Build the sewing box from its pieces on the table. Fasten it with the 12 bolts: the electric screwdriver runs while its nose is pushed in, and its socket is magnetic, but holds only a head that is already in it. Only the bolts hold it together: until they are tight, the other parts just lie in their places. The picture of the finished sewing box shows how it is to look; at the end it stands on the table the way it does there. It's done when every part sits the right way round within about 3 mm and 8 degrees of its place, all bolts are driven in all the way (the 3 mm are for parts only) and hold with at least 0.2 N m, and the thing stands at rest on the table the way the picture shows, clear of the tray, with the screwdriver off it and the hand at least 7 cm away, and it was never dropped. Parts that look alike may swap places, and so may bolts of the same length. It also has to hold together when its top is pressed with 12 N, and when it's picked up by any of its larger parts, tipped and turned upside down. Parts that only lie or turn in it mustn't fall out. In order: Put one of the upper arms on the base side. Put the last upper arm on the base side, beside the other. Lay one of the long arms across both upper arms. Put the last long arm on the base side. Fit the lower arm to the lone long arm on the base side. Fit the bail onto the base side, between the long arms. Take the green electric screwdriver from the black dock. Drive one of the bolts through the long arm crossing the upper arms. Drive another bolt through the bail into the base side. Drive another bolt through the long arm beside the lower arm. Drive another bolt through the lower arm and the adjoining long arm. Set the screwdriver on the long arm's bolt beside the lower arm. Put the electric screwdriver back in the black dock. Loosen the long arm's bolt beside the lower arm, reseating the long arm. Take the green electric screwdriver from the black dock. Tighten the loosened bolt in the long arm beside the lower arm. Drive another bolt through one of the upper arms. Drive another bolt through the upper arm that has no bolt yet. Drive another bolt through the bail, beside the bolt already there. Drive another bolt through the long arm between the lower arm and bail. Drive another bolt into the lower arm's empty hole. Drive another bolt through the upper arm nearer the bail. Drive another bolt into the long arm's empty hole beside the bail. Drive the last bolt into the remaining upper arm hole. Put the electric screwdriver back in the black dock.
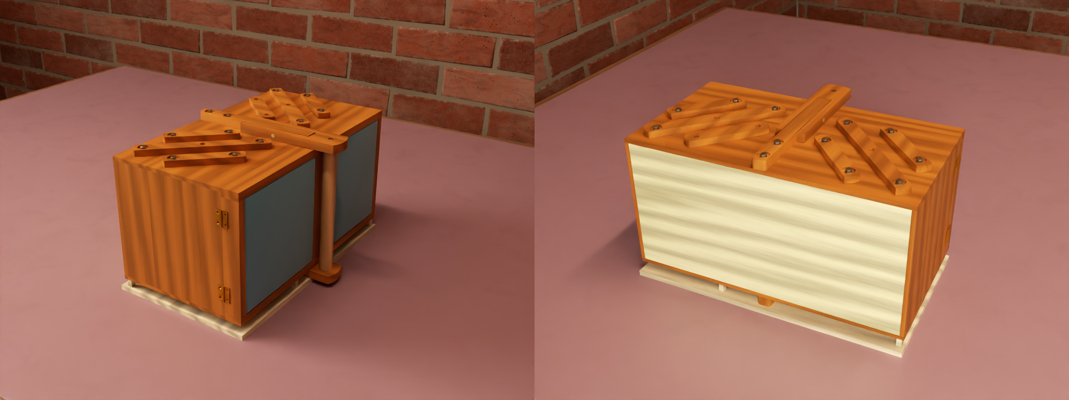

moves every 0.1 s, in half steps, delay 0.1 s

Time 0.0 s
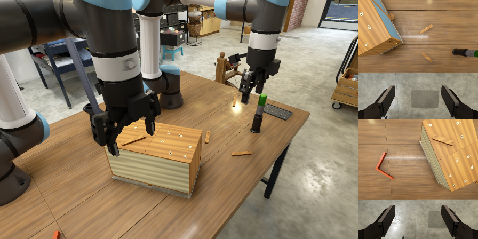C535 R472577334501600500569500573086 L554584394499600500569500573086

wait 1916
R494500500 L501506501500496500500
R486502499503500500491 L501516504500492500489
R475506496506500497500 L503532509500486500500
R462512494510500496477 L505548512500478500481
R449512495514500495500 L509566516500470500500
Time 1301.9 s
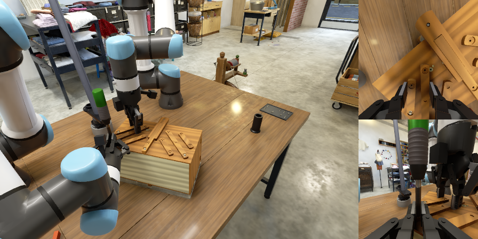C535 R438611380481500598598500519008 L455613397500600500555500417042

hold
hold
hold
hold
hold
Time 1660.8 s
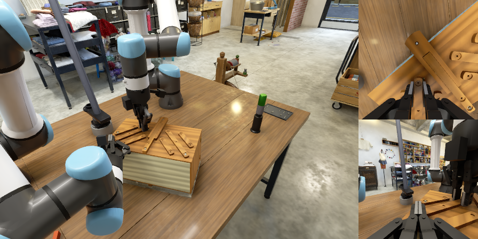C535 R438612379473502596596500527000 L462613398500600500558500418015

R500504500499500499500 L500500500501502499500
R500504500499510499500 L503500497501504499500
R500504500500514500500 L503500494500506500500
R500502500500512500500 L504500496500506500500
R500502500499500499500 L500500500500500500500
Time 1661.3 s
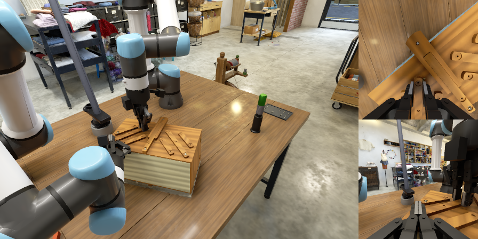C535 R438612379475502597597500525000 L463613397500600500557500418015

R503502500499488499500 L497500506500494500500
R503502500499484499500 L495500507500492500500
R500502500500488500500
R500502500499500501500 L500500500500502500500
R500502500500510500500 L503500497501504501500
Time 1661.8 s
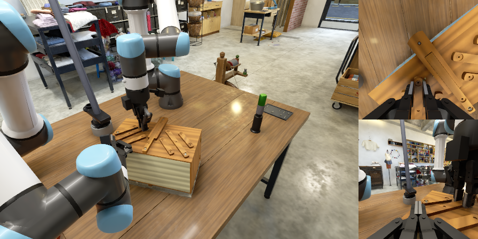C535 R438612379469502595595500531000 L462613398500600500558500419015

R500502500499514499500 L505500493501506501500
R500502500499512499500 L505500493500506500500
R500502500499498499500 L503500500499500499500
R501504499500486500500 L498500504499494499500
R503504500500484500500 L498500507500492500500
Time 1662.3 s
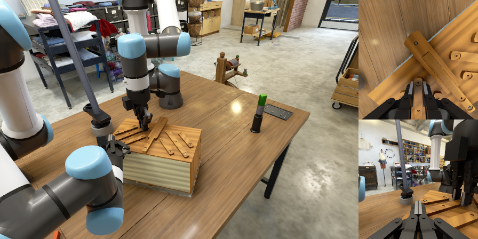C535 R438612379475502597597499525000 L463613397499600500556500417015

R501504501500490500500 L498500504
R500502500499500499500 L500500500501500499500
R500502500499510499500 L503500497501504499500
R500504500497514500500 L505500493500508500500
R500504500500512500500
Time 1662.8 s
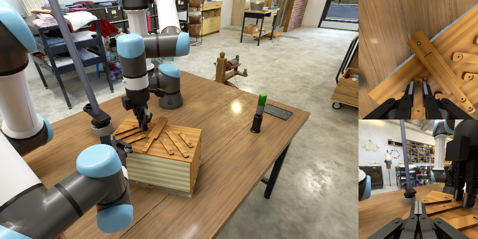C535 R438612379470502596596499530000 L462613398500600500558500418015

R500504500500498500500 L500500500500498500500
R500504500500486500500 L497500506500494500500
R501504499499484499500 L495500507500492500500
R501504499499490499500
R500504500499500499500 L501500499500502500500
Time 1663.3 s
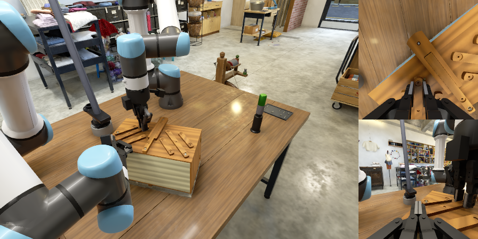C535 R438612379468502595595500532000 L462613398500600500559500419015

R499504499497510500500 L502500496500504500500
R499504499497514500500 L505500493500506500500
R499504499500510500500 L503500494500506500500
R500504500500498500500 L500500500500500500500
R501504499499488499500 L498500504500494500500
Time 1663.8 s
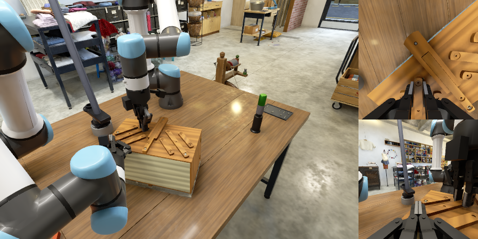C535 R438612379474502596596500526000 L463613397500600500556500417015

R501504499499484499500 L497500506500492500500
hold
R501504501499500499500 L501500499500500500500
R500504500499508499500 L504500496500504500500
R500504500499514499500 L505500493500506500500
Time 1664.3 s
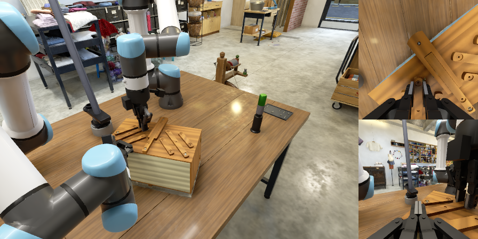C535 R438612379466502594594500534000 L462613398500600500558500419015

R500502500499514501500 L504500496500504500500
R500502500499504501500 L500500500500500500500
R500502500499496499500 L500500503500496500500
hold
hold
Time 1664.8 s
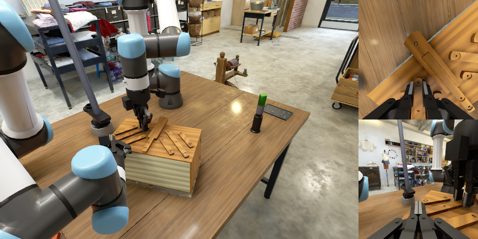C535 R438612379472502596596500528000 L463613397500600500556500417015

hold
hold
hold
hold
hold
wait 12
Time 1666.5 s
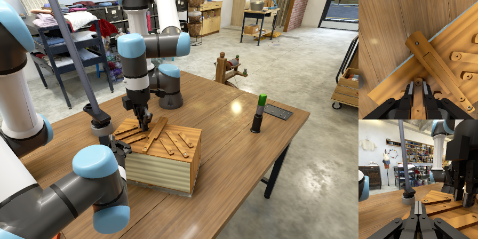C535 R438612379471502596596500529000 L463613397500600500557500418015

hold
hold
hold
hold
hold
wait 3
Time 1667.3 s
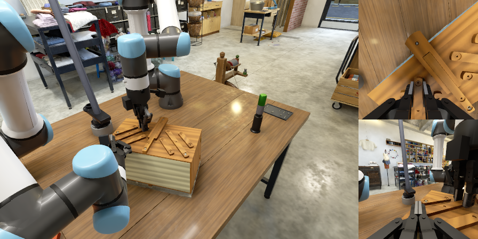C535 R438612379471502596596500529000 L463613397500600500557500418015

hold
hold
hold
hold
hold
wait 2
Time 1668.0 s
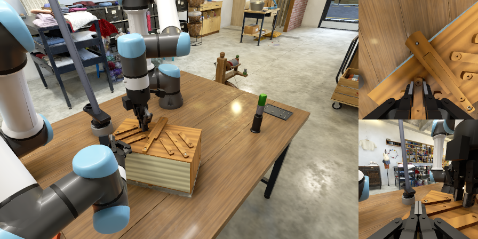C535 R438612379471502596596500529000 L463613397500600500557500418015

hold
hold
hold
hold
hold
hold
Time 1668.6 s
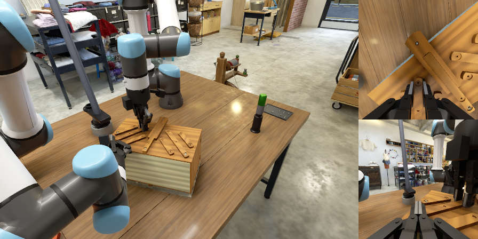C535 R438612379471502596596500529000 L463613397500600500557500418015

hold
hold
hold
hold
hold
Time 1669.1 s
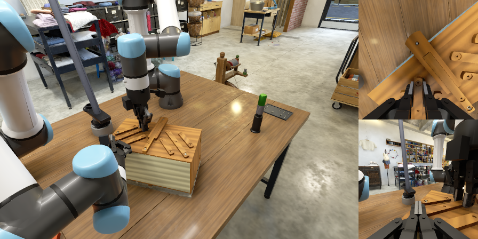C535 R438612379471502596596500529000 L463613397500600500557500418015

hold
hold
hold
hold
hold
hold
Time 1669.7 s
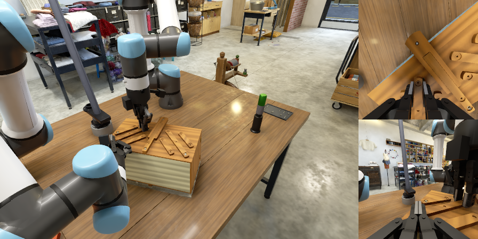C535 R438612379471502596596500529000 L463613397500600500557500418015

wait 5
L500500500
hold
hold
hold
hold
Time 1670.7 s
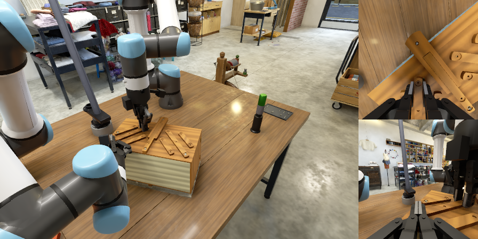C535 R438612379471502596596500529000 L463613397500600500557500418015

R500500500500500500514
R500498500500500500510
hold
R503498500
hold
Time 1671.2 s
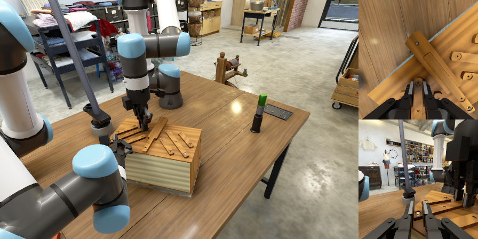C535 R438611379471502596596500529016 L463613397500600500557500418015

R500498500
hold
hold
hold
hold
hold
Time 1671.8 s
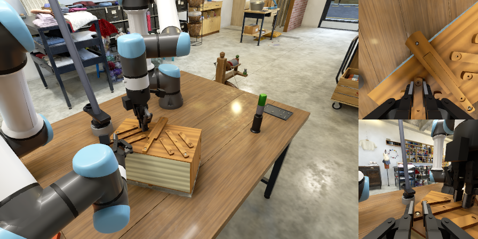C535 R438611379471502596596500529016 L463613397500600500557500418015

hold
hold
hold
hold
hold
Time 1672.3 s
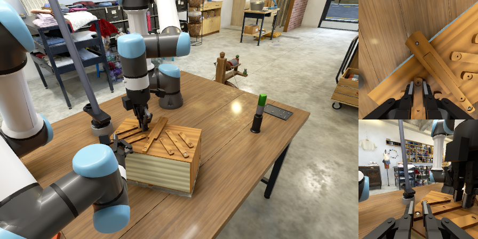C535 R438611379471502596596500529016 L463613397500600500557500418015

hold
hold
hold
hold
hold
hold
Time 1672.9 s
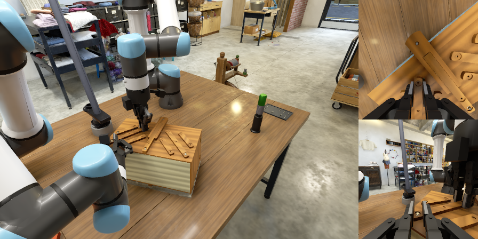C535 R438611379471502596596500529016 L463613397500600500557500418015

hold
hold
hold
hold
hold
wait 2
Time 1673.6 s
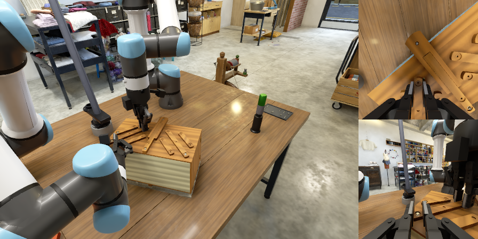C535 R438611379471502596596500529016 L463613397500600500557500418015

hold
hold
hold
hold
hold
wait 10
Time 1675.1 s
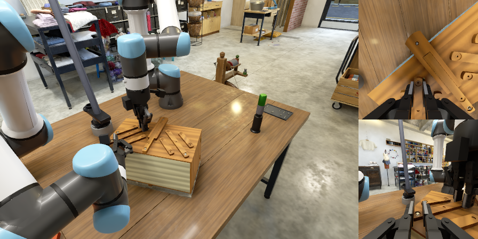C535 R438611379471502596596500529016 L463613397500600500557500418015

hold
hold
hold
hold
hold
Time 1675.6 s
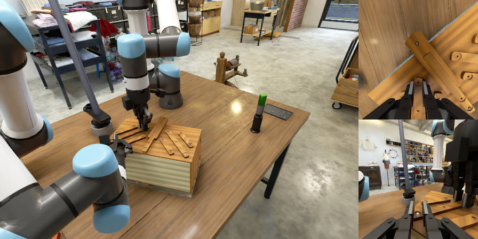C535 R438611379471502596596500529016 L463613397500600500557500418015

hold
hold
hold
hold
hold
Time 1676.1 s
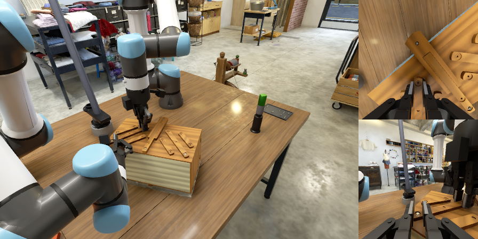C535 R438611379471502596596500529016 L463613397500600500557500418015

hold
hold
hold
hold
hold
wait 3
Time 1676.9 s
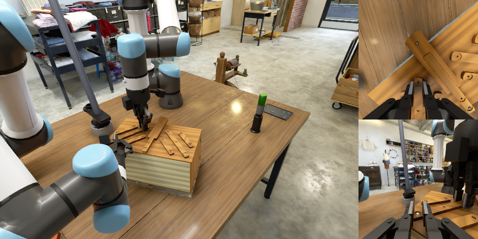C535 R438611379471502596596500529016 L463613397500600500557500418015

hold
hold
hold
hold
hold
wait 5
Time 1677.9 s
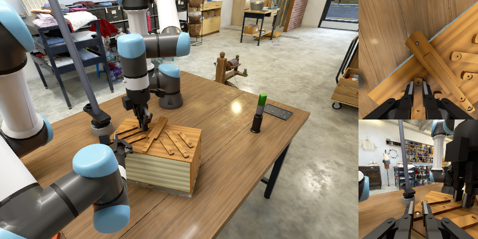C535 R438611379471502596596500529016 L463613397500600500557500418015

hold
hold
hold
hold
hold
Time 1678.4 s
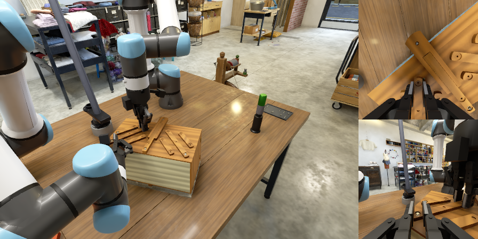C535 R438611379471502596596500529016 L463613397500600500557500418015

hold
hold
hold
hold
hold
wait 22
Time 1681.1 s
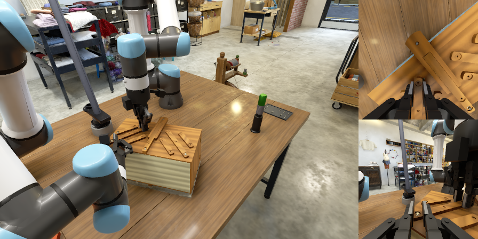C535 R438611379471502596596500529016 L463613397500600500557500418015

hold
hold
hold
hold
hold
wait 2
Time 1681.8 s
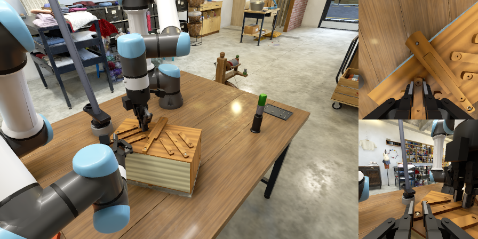C535 R438611379471502596596500529016 L463613397500600500557500418015

hold
hold
hold
hold
hold
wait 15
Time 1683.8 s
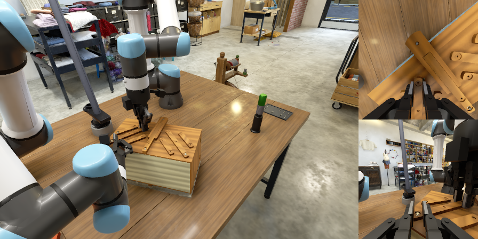C535 R438611379471502596596500529016 L463613397500600500557500418015

hold
hold
hold
hold
hold
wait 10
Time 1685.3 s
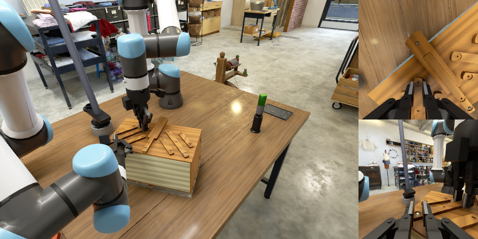C535 R438611379471502596596500529016 L463613397500600500557500418015

hold
hold
hold
hold
hold
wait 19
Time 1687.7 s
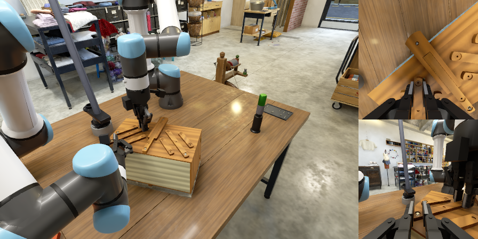C535 R438611379471502596596500529016 L463613397500600500557500418015

hold
hold
hold
hold
hold
hold
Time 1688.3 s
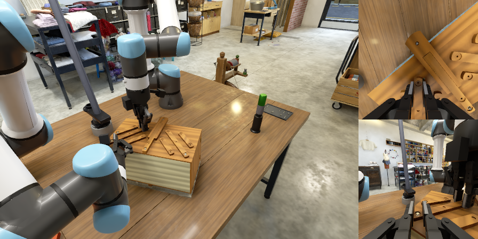C535 R438611379471502596596500529016 L463613397500600500557500418015

hold
hold
hold
hold
hold
hold
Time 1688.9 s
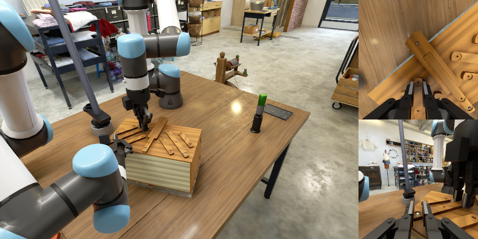C535 R438611379471502596596500529016 L463613397500600500557500418015

hold
hold
hold
hold
hold
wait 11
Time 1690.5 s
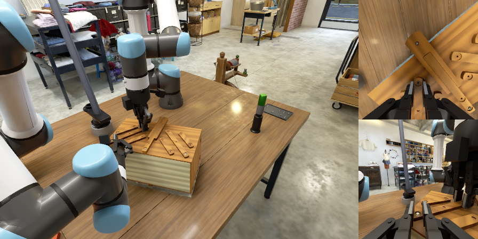C535 R438611379471502596596500529016 L463613397500600500557500418015

hold
hold
hold
hold
hold
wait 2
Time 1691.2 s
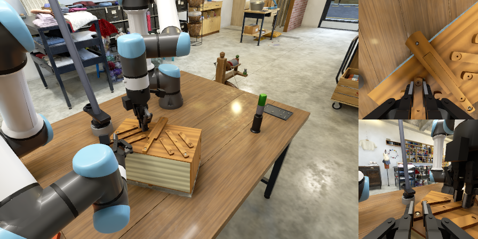C535 R438611379471502596596500529016 L463613397500600500557500418015

hold
hold
hold
hold
hold
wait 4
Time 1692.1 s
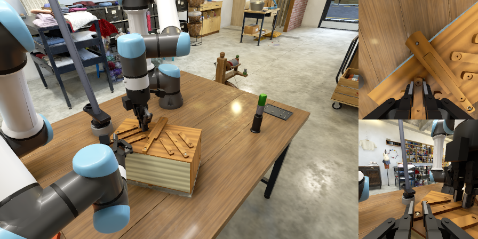C535 R438611379471502596596500529016 L463613397500600500557500418015

hold
hold
hold
hold
hold
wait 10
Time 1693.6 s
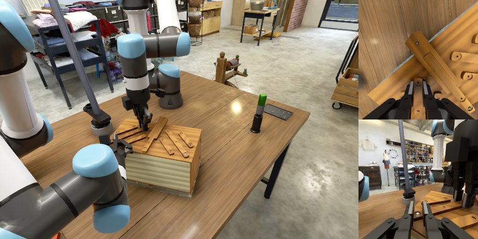C535 R438611379471502596596500529016 L463613397500600500557500418015

hold
hold
hold
hold
hold
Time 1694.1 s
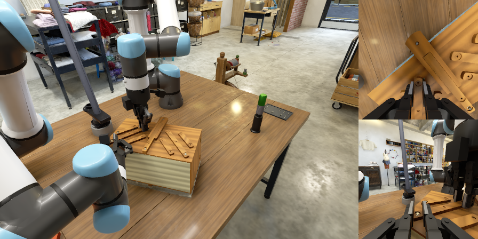C535 R438611379471502596596500529016 L463613397500600500557500418015

hold
hold
hold
hold
hold
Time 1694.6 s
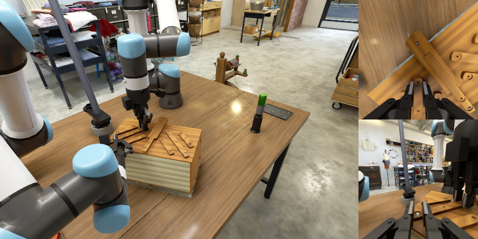C535 R438611379471502596596500529016 L463613397500600500557500418015

hold
hold
L500500500500500500500
L501500499500502500500
hold
L503500497500504500500
